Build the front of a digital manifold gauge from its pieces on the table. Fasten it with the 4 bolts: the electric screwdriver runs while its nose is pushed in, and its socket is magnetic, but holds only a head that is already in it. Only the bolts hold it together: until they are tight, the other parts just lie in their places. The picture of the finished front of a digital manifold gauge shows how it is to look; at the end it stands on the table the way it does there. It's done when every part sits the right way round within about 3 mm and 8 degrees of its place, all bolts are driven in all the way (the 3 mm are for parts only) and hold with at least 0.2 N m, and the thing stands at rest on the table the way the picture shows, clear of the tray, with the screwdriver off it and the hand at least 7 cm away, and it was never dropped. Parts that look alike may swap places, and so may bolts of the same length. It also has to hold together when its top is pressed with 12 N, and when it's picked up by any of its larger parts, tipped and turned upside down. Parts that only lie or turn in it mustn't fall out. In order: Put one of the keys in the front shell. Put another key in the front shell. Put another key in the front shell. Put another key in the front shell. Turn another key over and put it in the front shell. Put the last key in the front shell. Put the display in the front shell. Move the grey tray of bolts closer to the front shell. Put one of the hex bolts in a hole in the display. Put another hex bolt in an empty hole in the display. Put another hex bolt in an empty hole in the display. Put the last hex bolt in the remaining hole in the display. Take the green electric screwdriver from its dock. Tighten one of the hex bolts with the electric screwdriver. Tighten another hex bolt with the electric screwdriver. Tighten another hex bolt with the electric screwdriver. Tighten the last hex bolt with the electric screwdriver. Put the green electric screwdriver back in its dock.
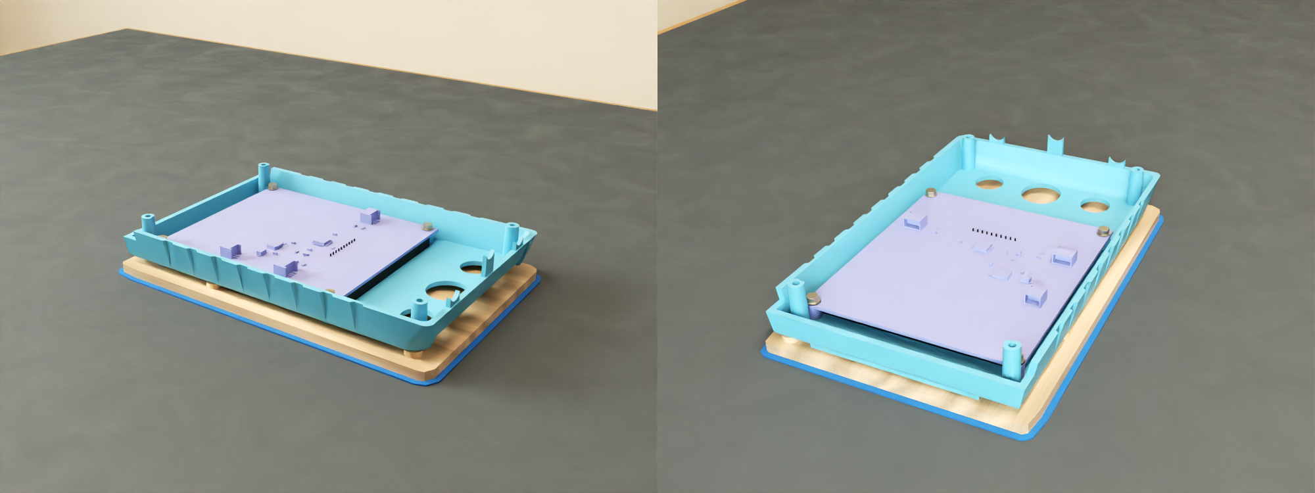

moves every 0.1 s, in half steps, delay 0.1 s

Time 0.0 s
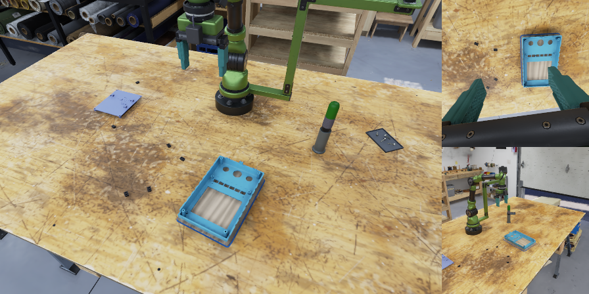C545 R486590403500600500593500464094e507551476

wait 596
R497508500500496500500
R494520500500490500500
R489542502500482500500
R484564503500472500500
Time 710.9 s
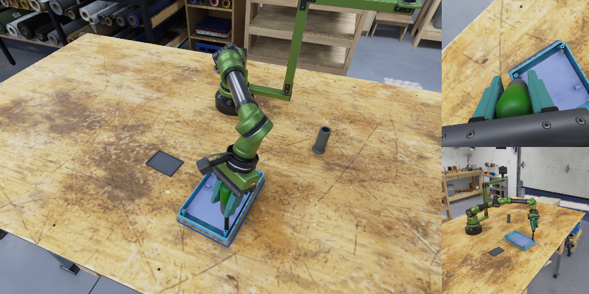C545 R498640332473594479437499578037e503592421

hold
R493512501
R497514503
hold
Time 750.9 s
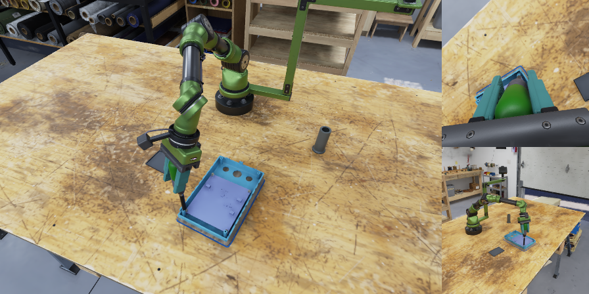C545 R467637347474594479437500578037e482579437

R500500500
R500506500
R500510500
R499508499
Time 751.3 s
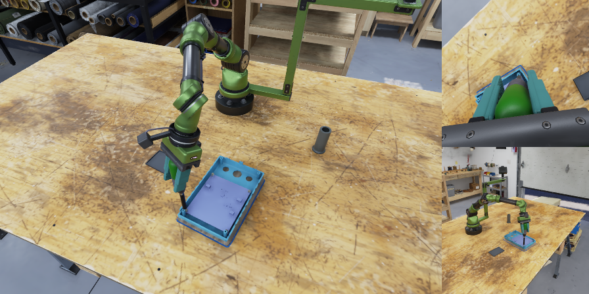C545 R467637347474594479437500578037e481579437

R499508499
R499508499
R500512500
R499514501
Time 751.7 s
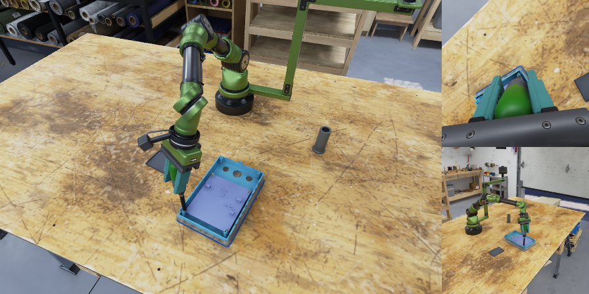C545 R467639347474594479437500578037e481579436

R499514501
R500516503
R503518503
hold
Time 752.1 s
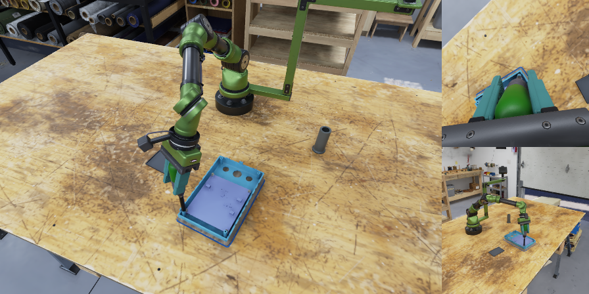C545 R467639347474594478437500578037e481579437

R501518501
hold
R503520503
hold
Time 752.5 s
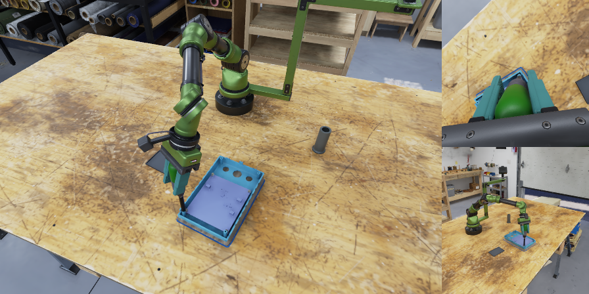C545 R467639346474594478437500578037e481579437

R503522503
hold
hold
R503524503
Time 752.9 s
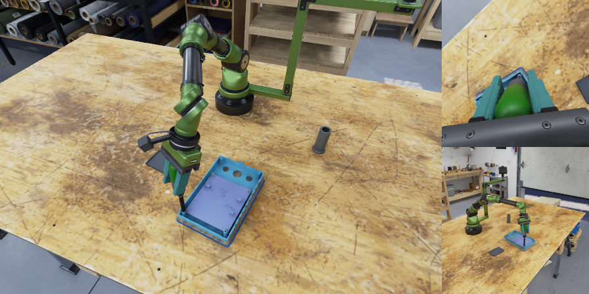C545 R467639346473594478437500578037e481579437

hold
hold
R504526504
hold
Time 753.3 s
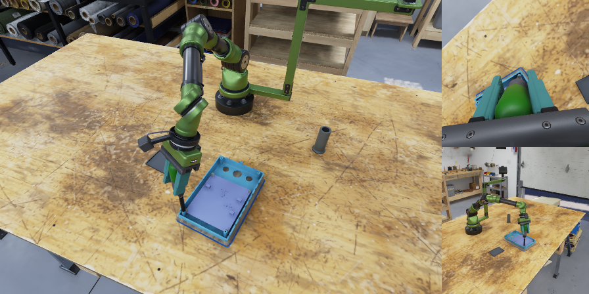C545 R467639346473594478437500578037e481579437

hold
R501528504
hold
R503528503
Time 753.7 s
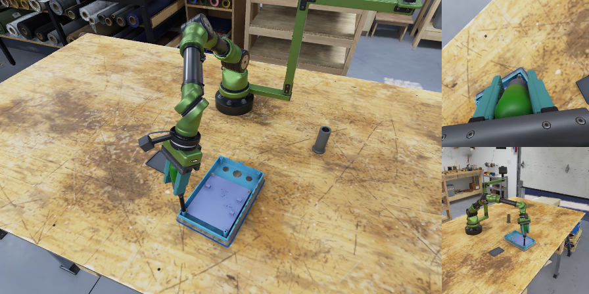C545 R467639347473594478437500578037e481579437

R500498503503500500500
hold
hold
hold
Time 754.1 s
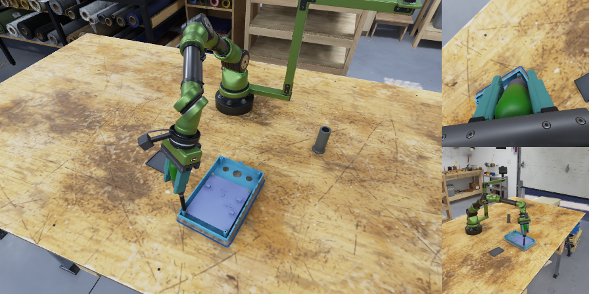C545 R467639347474594479437500578037e481579437

hold
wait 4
R500500500
R500496500
R500494500
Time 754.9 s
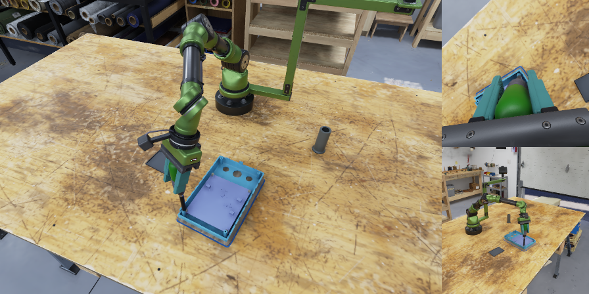C545 R467638347474594479437500578037e481579437

R500492500
hold
hold
hold
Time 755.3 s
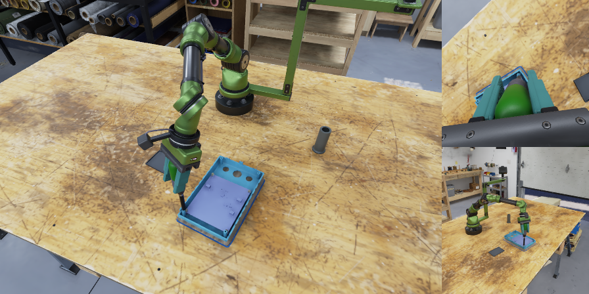C545 R467638347474594479437500577037e482579437

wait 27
R501494501
R504490502
R504490502
R503496500
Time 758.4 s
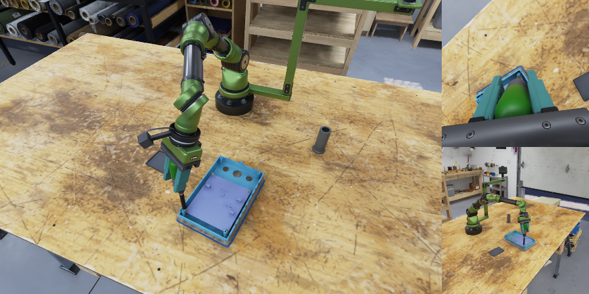C545 R467637347474594479437500577037e482578437

R500504500
R500508500
R500510500
R499508499
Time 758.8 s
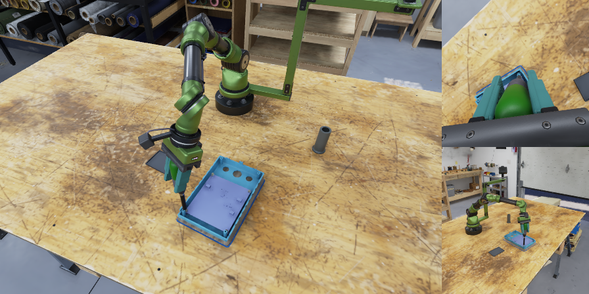C545 R468638347474594479437500578037e482578437

R499508499
R497510500
R497512500
R499514501
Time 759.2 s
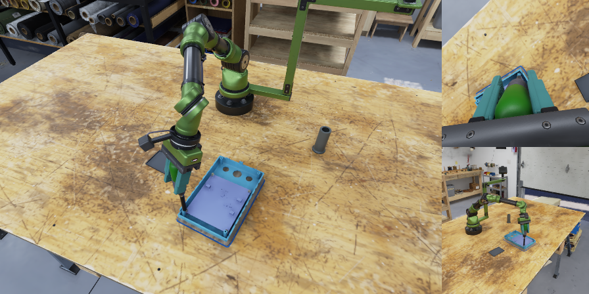C545 R467639347474594479437500577037e482579436

R500516500
R501516501
R503518503
hold
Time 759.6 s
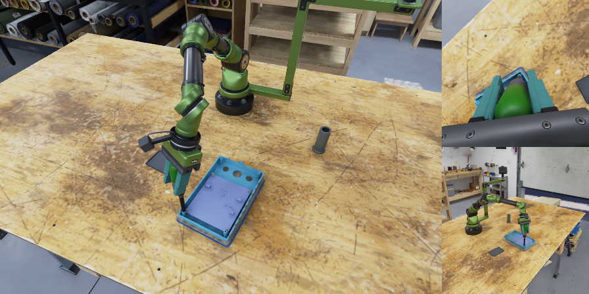C545 R467639346473594478437500577037e481579437

R501518501
R501520501
hold
hold
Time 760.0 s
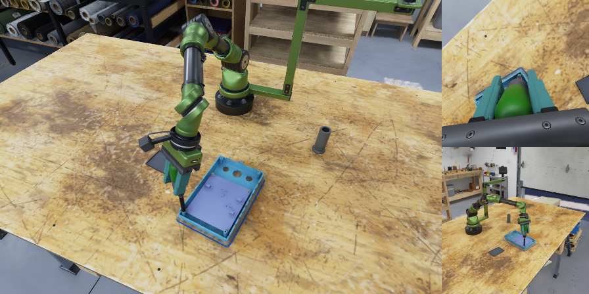C545 R467639346473594478437500577037e482579436

hold
R503522503
hold
hold
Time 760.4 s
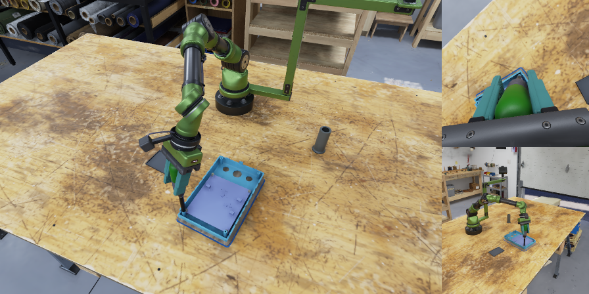C545 R467639346473594478437500577037e482579437

R501524501
hold
hold
hold
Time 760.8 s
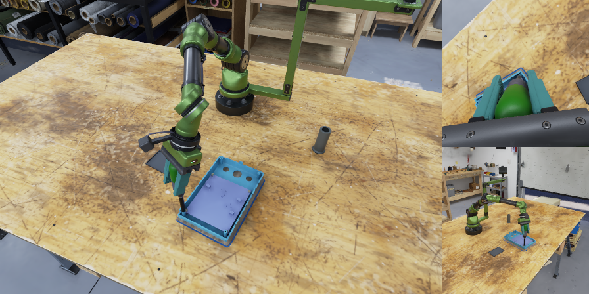C545 R467639346473594478437500577037e482579436

R503526503
hold
hold
hold
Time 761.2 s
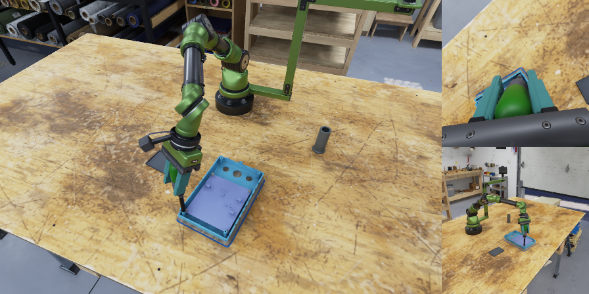C545 R467639346473594478437500577037e482579436

R503528503
hold
hold
R503530503
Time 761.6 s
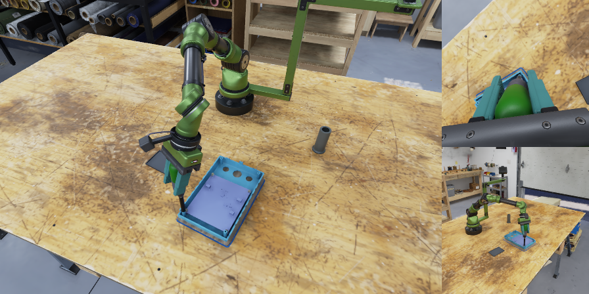C545 R467639346473594478437500577037e482579436

hold
hold
R502532506
hold
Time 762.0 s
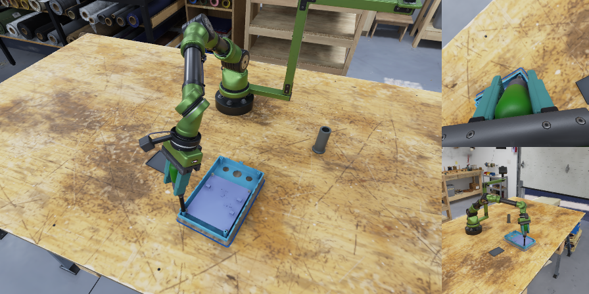C545 R467639346472593478437500577037e482579437

R500498500500500500500
R501498501503500497500
hold
hold
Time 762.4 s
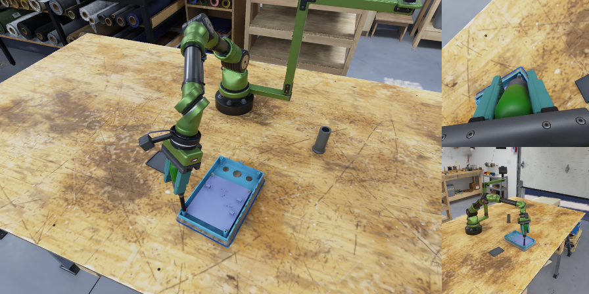C545 R467639346474594478437500577037e482579437

hold
hold
hold
hold
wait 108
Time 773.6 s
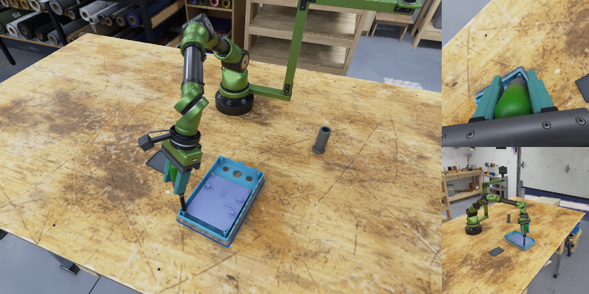C545 R467639346473594478437500577037e482579437

hold
hold
hold
hold
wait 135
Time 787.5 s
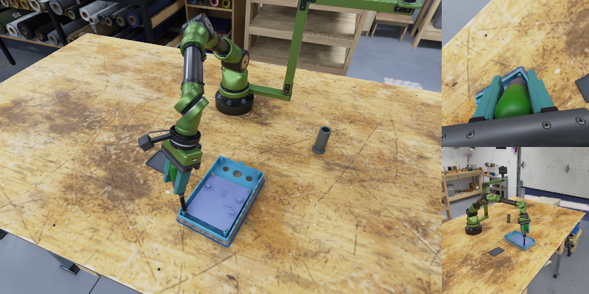C545 R467639346473594478437500577037e482579437

hold
hold
hold
hold
hold
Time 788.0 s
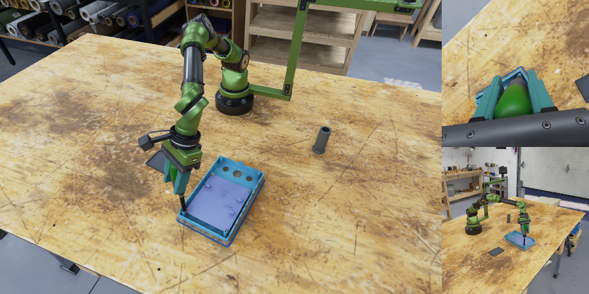C545 R467639346473594478437500577037e482579437

hold
hold
hold
hold
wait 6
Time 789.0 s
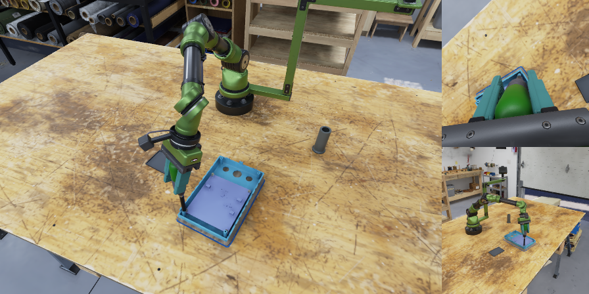C545 R467639346473594478437500577037e482579437

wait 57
R501502501503500500500
R500498503
R501496504
R502492506
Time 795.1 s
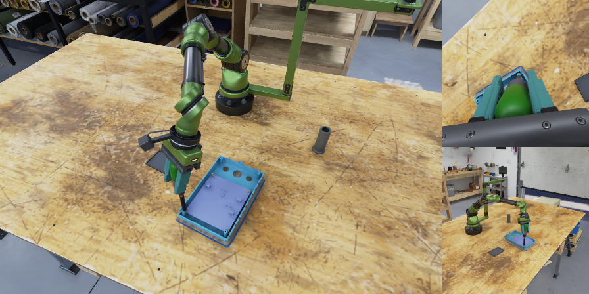C545 R467638347473594479437499577037e482579436

R507490507
R508490509
R507494507
hold
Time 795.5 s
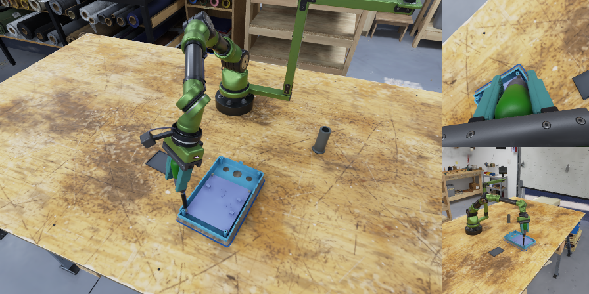C545 R468637348473594479437499577037e482577438

hold
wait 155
R497500497499500499500
R496502496497500497500
R497504497
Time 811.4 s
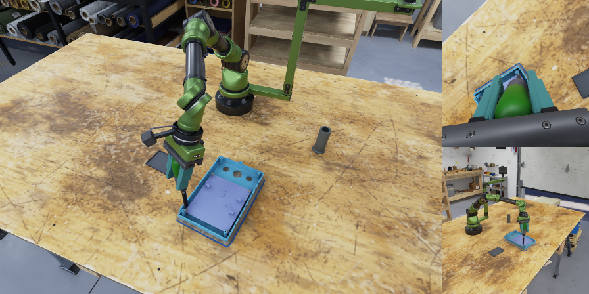C545 R468637348474594479437500577037e482577438

R500508500
R500510500
R500510500
R499508499
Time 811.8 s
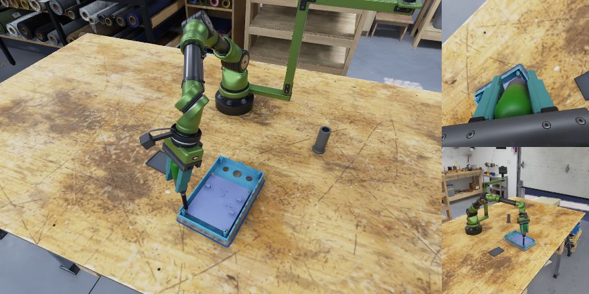C545 R468639348475594478437501577037e481577438

R499508499
R500508500
R501508499
R500510497
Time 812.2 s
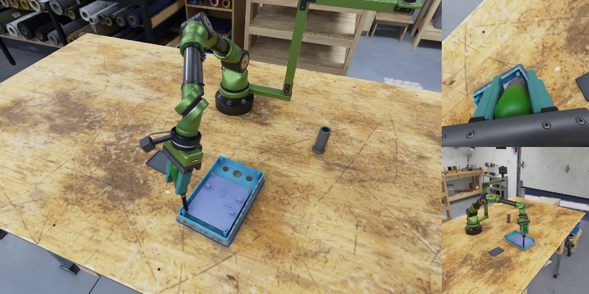C545 R468641348475594479437500577037e481578437

R499512499
R499512499
R497508500
R500508500
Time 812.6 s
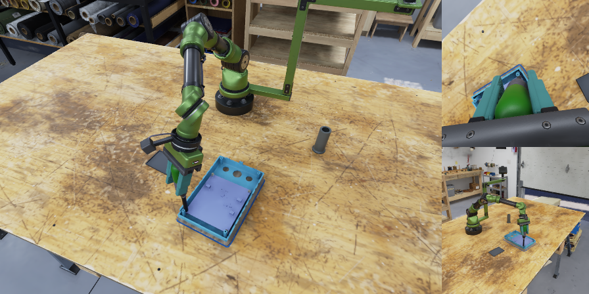C545 R468642348475594479437500577037e481578437

R500510500
hold
hold
hold
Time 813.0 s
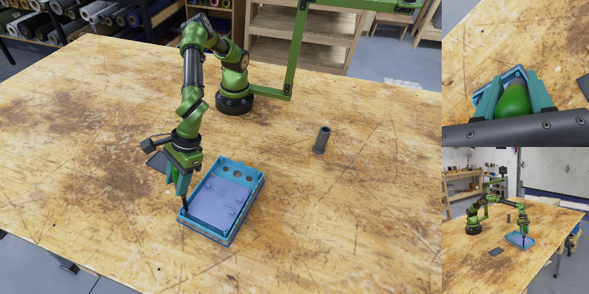C545 R468642348475594479437500577037e481578437

R500510500
hold
hold
R501510499
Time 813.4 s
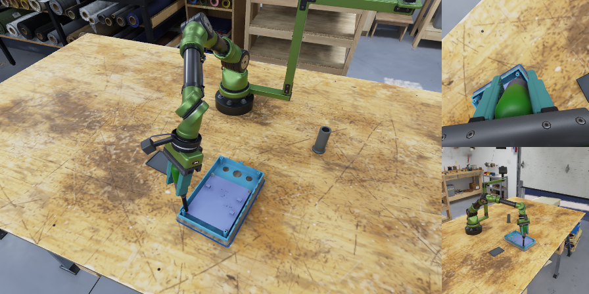C545 R468642348475594479437500577037e481578437

hold
hold
R500510500
hold
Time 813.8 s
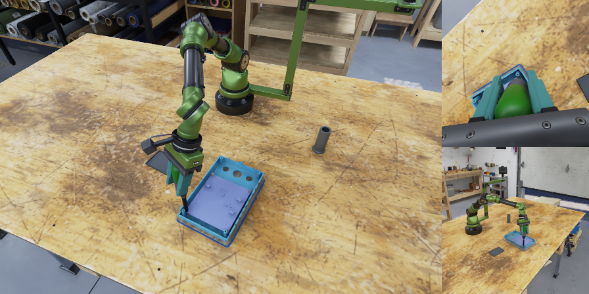C545 R468643348474594479437500577037e481578437

R500510500
hold
R499512499
hold
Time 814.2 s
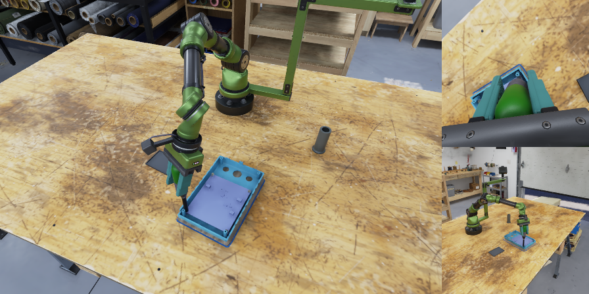C545 R468643348475594479437500577037e481578437

hold
hold
R500512500
hold
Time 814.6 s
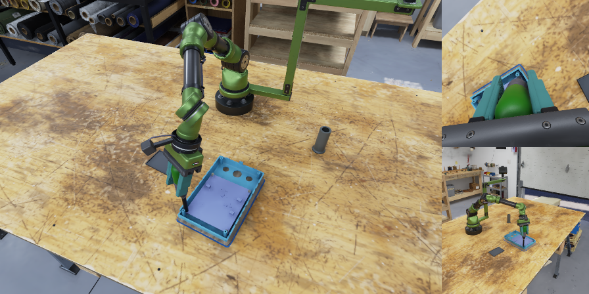C545 R468643348475594479437500577037e481579437

hold
hold
hold
R499512499
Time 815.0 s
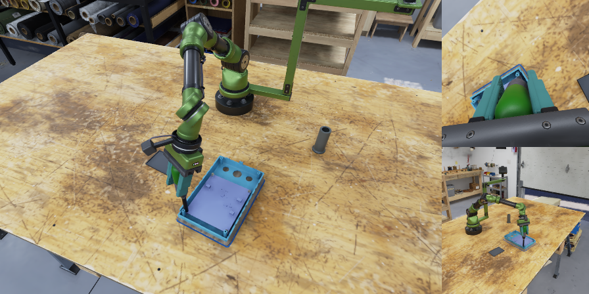C545 R468643348475594479437500577037e481578437

hold
hold
hold
hold
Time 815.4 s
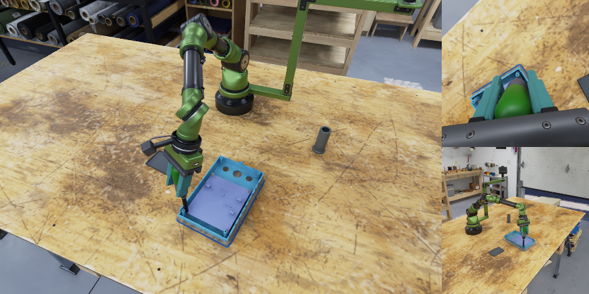C545 R468644348475594479437500577037e481579437

R500512500
hold
hold
hold
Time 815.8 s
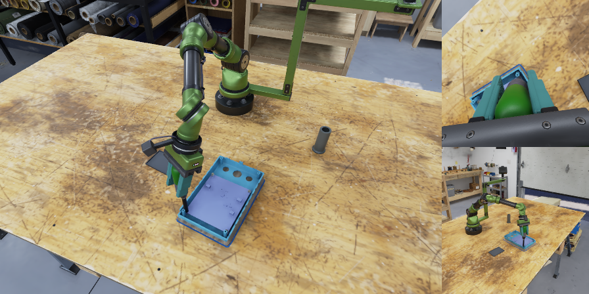C545 R468644348475594479437500577037e481579437

hold
hold
hold
hold
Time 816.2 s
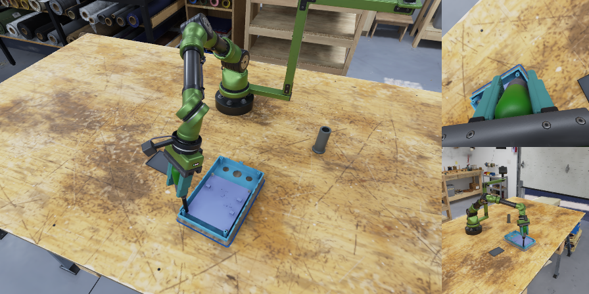C545 R468644348475594479437500577037e481579437

hold
hold
hold
hold
hold
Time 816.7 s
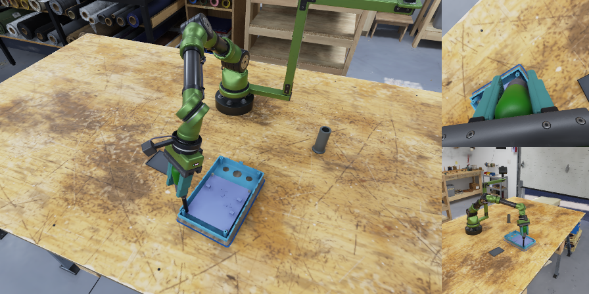C545 R468644348475594479437500577037e481579437

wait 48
R500508500
R500502500
R500494500
R500484500
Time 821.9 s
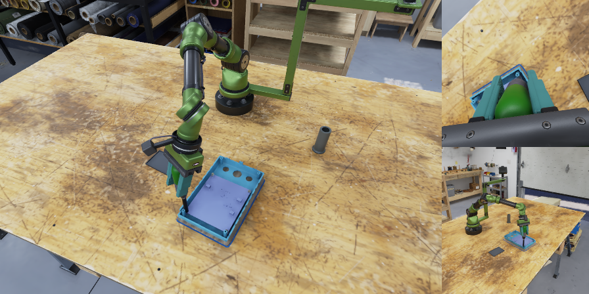C545 R468643348475594479437500577037e481578437

R501472501
R505452509
R515456526
R527476551
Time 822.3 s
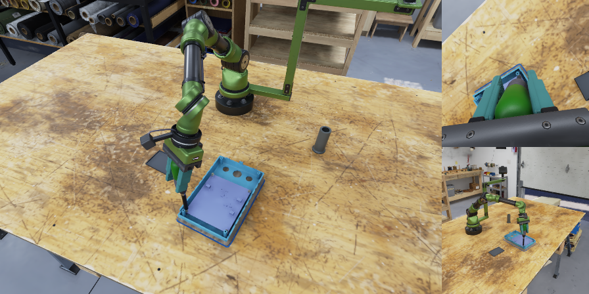C545 R468638349475594478437501577037e482576439

R538494570e502452560
R545500578
R543500579
R543498579
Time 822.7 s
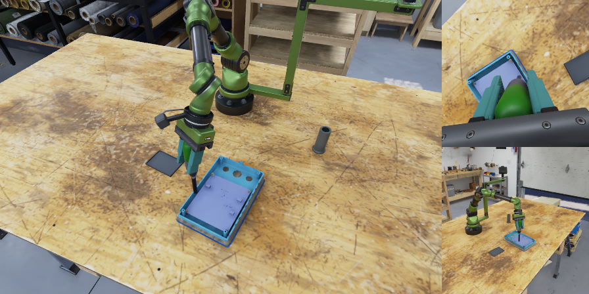C545 R477635364474594478437501577037e484564454

R539498575503500500500
R532500563
R523502547
R514504528
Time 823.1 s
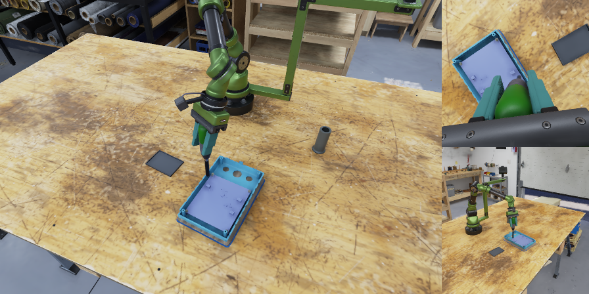C545 R484636378474594479437500577037e490557465

R506504513
hold
R501500501
hold
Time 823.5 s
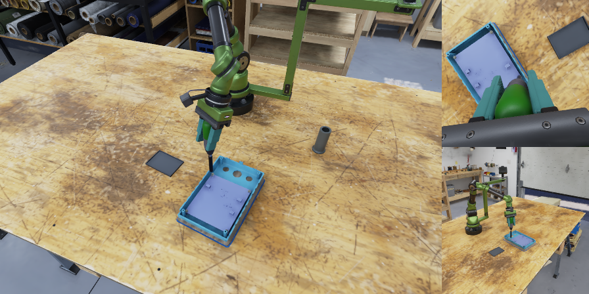C545 R486637381474594479437500577037e491556466

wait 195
R501500499
R501502499
R501504499
R501506501
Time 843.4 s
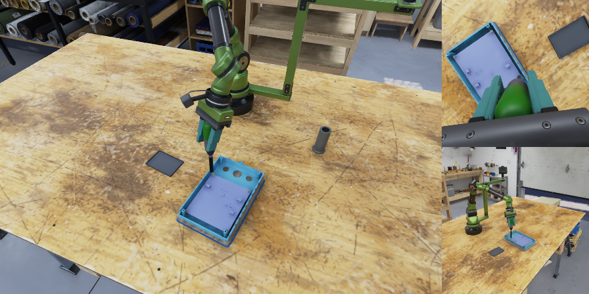C545 R486637381474594479437500577037e491556466

R501508501
R503510500
R503510500
R503510500
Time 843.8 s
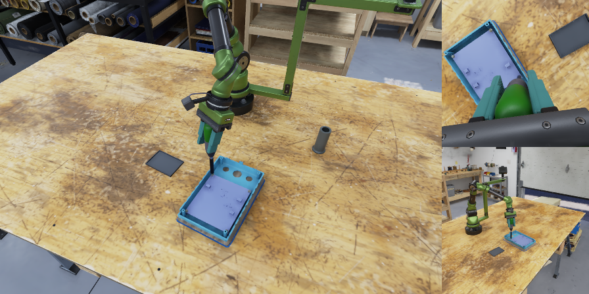C545 R486639381474594479437500577037e490557465

R501508501
R501508501
R501508501
R500508500
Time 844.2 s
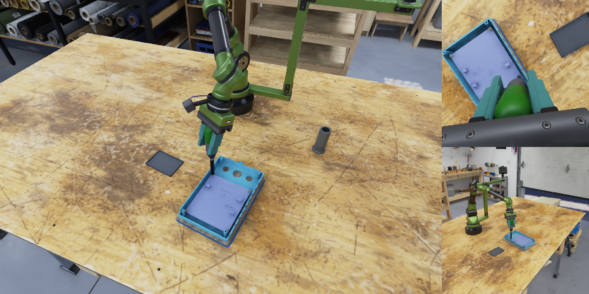C545 R487641381474594479437500577037e490557464

R500508500
hold
R499504501
R499498501
R497496500
